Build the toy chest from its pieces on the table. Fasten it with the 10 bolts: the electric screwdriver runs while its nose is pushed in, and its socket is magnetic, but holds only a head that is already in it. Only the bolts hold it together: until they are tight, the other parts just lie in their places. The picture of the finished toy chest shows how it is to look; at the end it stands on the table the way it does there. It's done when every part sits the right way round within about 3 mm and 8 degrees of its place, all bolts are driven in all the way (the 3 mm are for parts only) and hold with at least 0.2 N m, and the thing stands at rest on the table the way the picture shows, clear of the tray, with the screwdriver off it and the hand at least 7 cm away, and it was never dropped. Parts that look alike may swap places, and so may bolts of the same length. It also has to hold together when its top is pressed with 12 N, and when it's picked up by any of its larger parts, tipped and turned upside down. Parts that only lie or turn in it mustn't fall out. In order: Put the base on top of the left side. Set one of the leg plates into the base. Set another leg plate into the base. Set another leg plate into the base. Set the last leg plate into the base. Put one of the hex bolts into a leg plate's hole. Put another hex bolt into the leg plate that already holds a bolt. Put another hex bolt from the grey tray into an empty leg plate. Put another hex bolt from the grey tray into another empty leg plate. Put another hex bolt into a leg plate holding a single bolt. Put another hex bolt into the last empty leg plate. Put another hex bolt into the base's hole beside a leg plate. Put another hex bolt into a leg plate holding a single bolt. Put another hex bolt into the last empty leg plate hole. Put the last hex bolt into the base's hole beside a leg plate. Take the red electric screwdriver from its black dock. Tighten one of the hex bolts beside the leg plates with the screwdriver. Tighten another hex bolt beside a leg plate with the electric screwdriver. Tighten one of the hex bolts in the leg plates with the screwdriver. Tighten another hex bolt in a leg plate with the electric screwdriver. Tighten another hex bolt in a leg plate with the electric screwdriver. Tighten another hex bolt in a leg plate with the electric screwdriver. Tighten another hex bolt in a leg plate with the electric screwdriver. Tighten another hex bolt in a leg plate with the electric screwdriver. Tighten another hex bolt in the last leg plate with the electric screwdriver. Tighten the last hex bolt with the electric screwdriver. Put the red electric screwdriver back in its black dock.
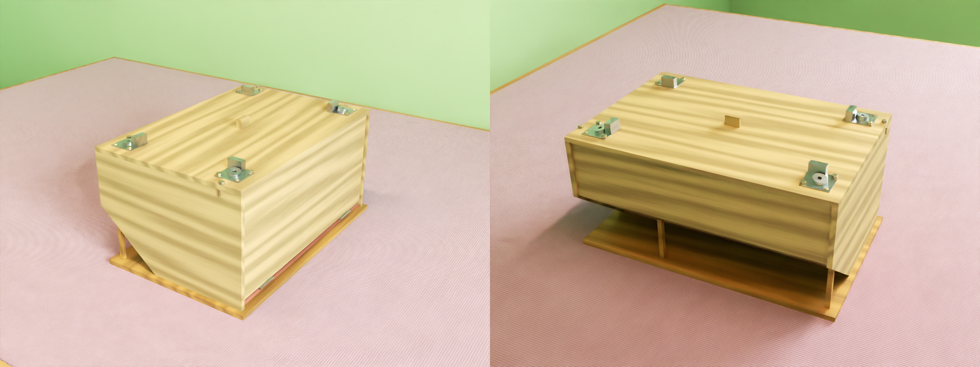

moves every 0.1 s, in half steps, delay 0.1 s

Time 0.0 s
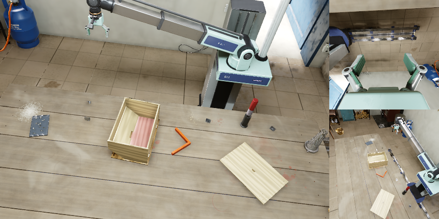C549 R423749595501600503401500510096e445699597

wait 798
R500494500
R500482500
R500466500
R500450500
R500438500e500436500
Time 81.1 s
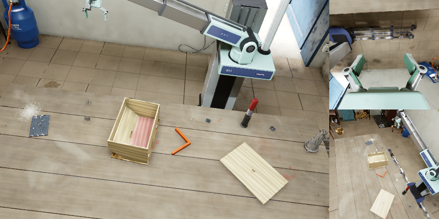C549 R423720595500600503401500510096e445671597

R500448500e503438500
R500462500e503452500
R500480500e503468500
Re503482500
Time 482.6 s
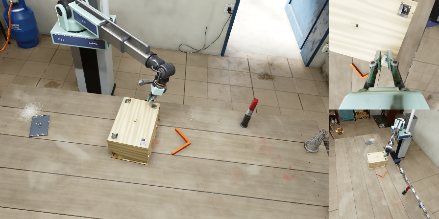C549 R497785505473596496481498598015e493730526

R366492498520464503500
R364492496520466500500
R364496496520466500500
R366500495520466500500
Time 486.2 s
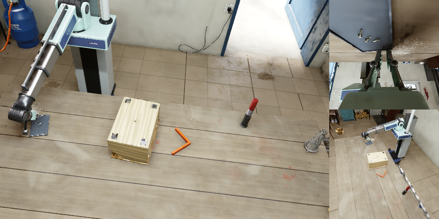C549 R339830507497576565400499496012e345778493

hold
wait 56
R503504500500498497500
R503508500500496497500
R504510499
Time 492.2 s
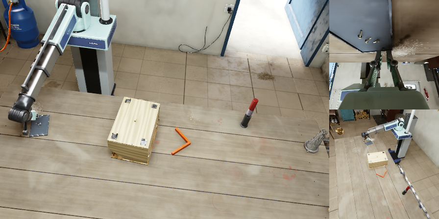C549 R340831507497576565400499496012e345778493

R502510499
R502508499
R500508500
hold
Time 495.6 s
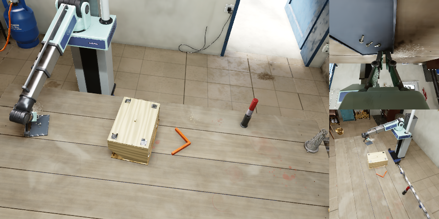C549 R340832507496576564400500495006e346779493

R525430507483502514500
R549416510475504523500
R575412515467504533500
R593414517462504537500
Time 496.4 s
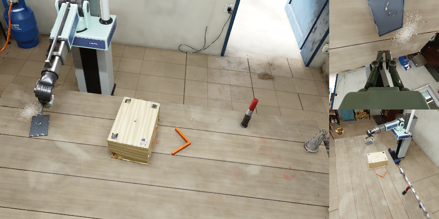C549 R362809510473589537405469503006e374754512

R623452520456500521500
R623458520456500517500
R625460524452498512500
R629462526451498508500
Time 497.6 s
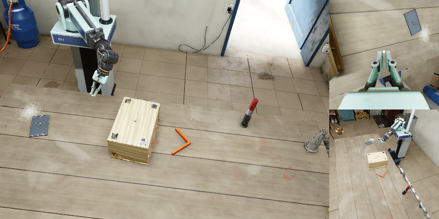C549 R428790519463586465408473528006e432738560

R636488521464494477500
R634492522467496474500
R635496524471496474500
R632502523474496474500
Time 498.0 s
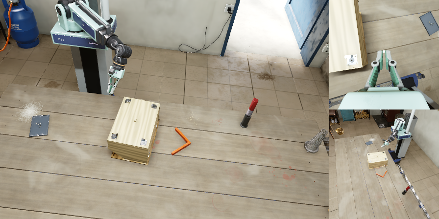C549 R454787523477580444405494530006e448739574

R618512521480494480500
R599524518488494487500
R567532511495494493500
R539534506
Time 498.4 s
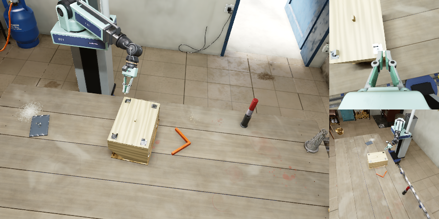C549 R471789525485576437404505528006e457742578

R516530501
R504524499
R502516499
R500510500
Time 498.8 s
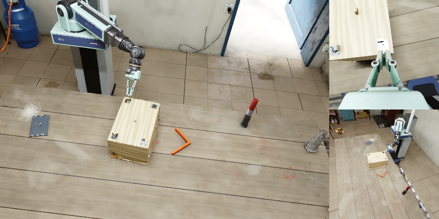C549 R474794526487576437404505526006e461746579

hold
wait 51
R500502500
R500504500
R500508500
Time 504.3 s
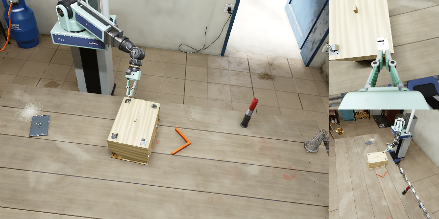C549 R474795526487576437404505526006e461748579

hold
R498506501
hold
hold
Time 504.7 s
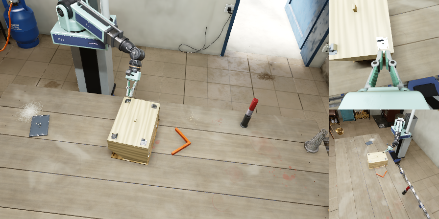C549 R474796526487576437404505526006e461748579

R500502500
hold
hold
R500502500
R498506501
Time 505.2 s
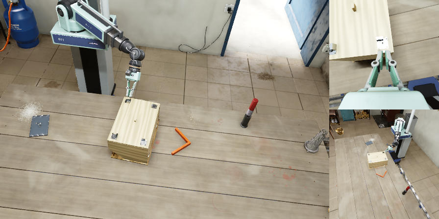C549 R474796526487576437404505526006e461749579

R497508500
hold
R498504501
hold
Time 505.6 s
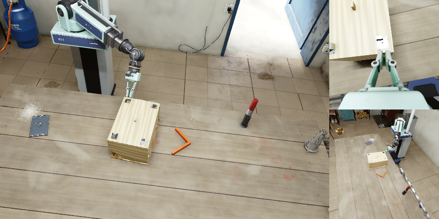C549 R474797526487576437404505526006e460750579

hold
hold
hold
hold
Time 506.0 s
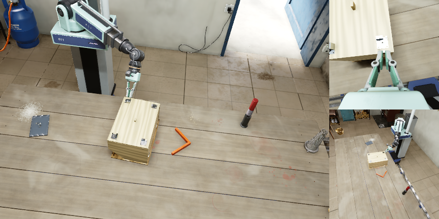C549 R474798526487576437404505526006e460750579

hold
hold
hold
hold
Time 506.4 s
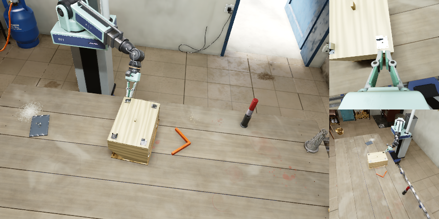C549 R474798526487576437404505526006e460750579

hold
hold
hold
hold
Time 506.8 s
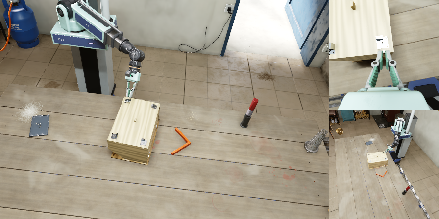C549 R474798526487576437404505526006e460750579

hold
hold
hold
hold
hold
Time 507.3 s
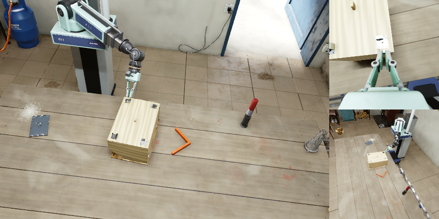C549 R474798526487576437404505526006e460750579

hold
hold
hold
hold
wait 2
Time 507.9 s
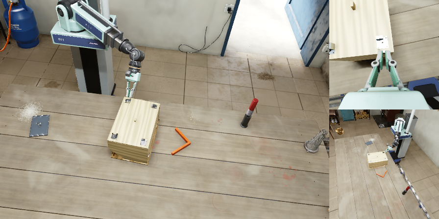C549 R474798526487576437404505526006e460750579

hold
hold
hold
hold
hold
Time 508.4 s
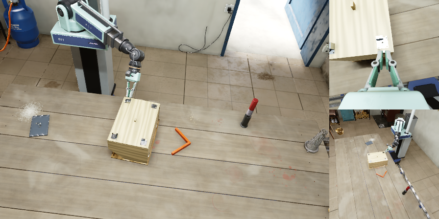C549 R474798526487576437404505526006e460750579

hold
hold
hold
hold
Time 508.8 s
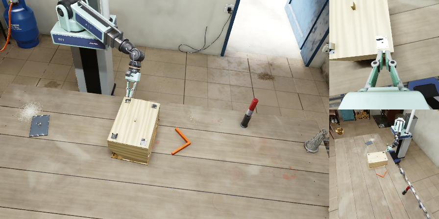C549 R474798526487576437404505526006e460750579

hold
hold
hold
hold
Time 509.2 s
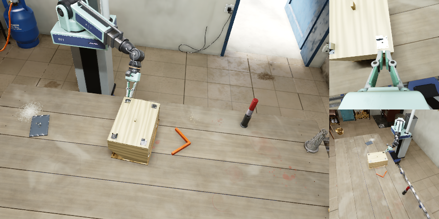C549 R474798526487576437404505526006e460750579

hold
hold
hold
hold
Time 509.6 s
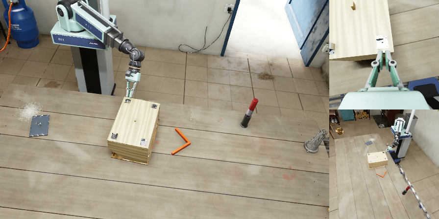C549 R474798526487576437404505526006e460750579

hold
hold
hold
hold
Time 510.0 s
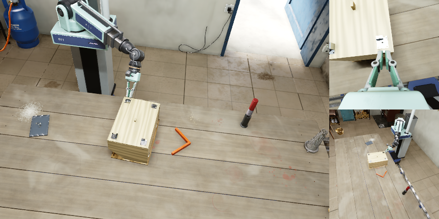C549 R474798526487576437404505526006e460750579

hold
hold
hold
hold
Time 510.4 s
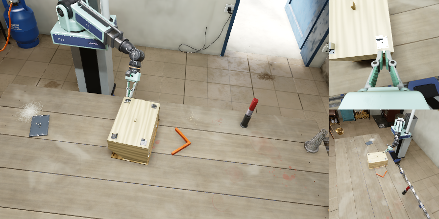C549 R474798526487576437404505526006e460750579

hold
hold
hold
hold
hold
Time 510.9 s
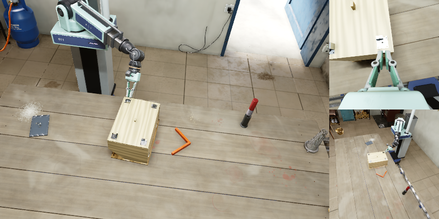C549 R474798526487576437404505526006e460750579

hold
hold
hold
hold
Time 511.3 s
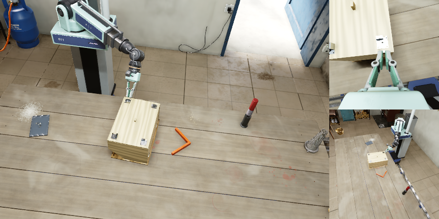C549 R474798526487576437404505526006e460750579

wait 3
R498500501501500502514
R498500501501500502511
hold
hold
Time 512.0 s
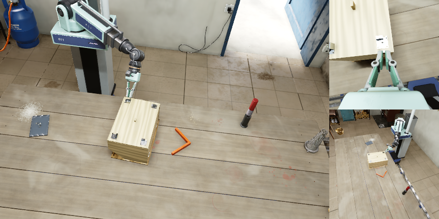C549 R474798526487576437404505526011e460750579

R502500499
R500484497
R497462495500498500500
R475450479504490509500
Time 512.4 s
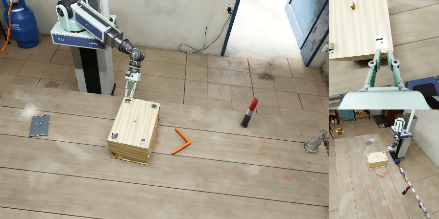C549 R474797526486576437404504526017e460749579

R447450460510478525503
R419462442516468540500
R406478437520458549495
R399490437521454554500
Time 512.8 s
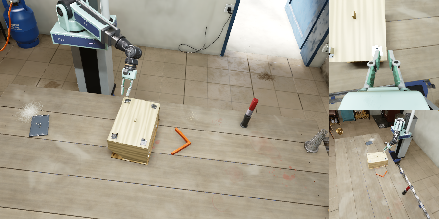C549 R466789521484578439402493516020e455742574

R395500442522452558492
R394506445522450558500
R394508448523450560500
R394512448522450558500
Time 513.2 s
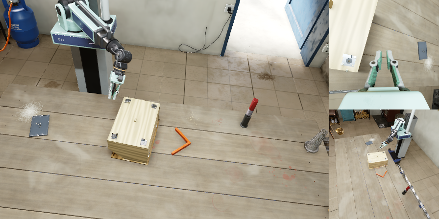C549 R449789511475579444409462487012e445741564

R392514449522452558500
R391518455522452558500
R389520461523452560500
R388524467523450560500
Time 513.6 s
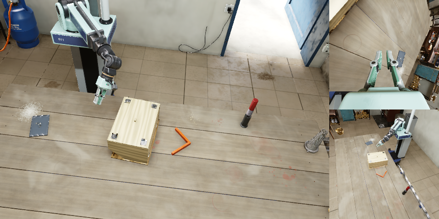C549 R427792502463576446438437453012e432745554

R385526469523450560500
R386528471524450557500
R385530474524452557500
R388530477522452558500
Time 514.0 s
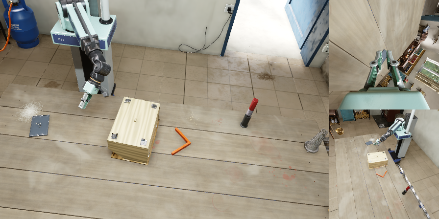C549 R410796498455570445473431433012e423749552

R387530480522450558500
R388532481523450560500
R388534484523450560500
R389538489523450560500
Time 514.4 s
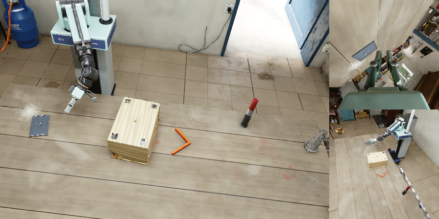C549 R387802494449561440522441422012e407759552

R389544493524450557500
R392548496524452557500
R394552497524452557500
R401558499522450558500
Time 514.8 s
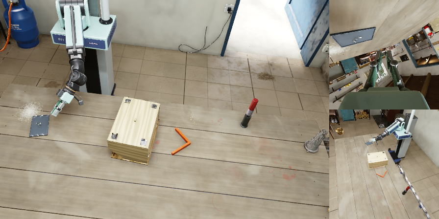C549 R370808493448554434555462426012e396766554

R405568501522450558500
R419574504520458549500
R435576505517468537500
R457568506512480523500
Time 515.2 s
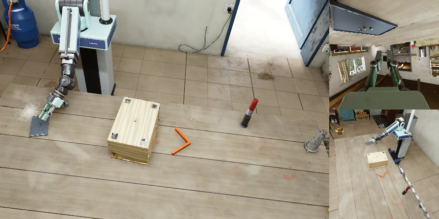C549 R353818493451546426582494443012e381778557

R476556505
R490540503
R494528502
R498518501500500500500
